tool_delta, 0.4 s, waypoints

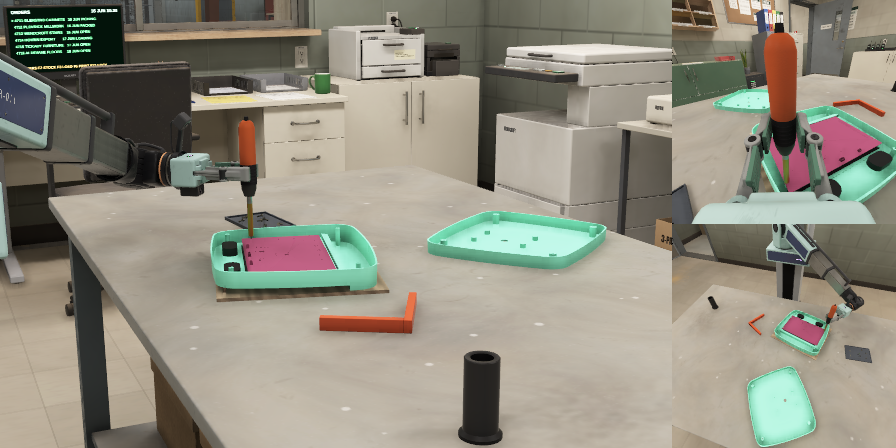R -167 320 1747, 96 -1 -28, -28 1 -96, 30. Base. Camera 473, 0 23 97, 100 1 0

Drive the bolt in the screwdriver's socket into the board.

R495500500499499500472 B500500500
